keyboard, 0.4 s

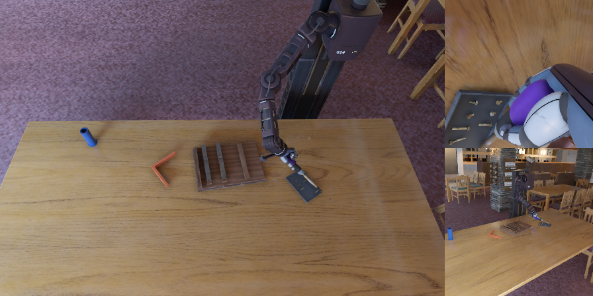R 345 1115 592, 60 54 -59, 28 54 79, 22, tips 14 23 104, 19 55 104, 6 58 104, -8 36 47, -18 35 43. Base. Camera 1180, 1 85 52, 100 -2 0

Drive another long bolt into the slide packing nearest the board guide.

> d2 f1 s3 x15
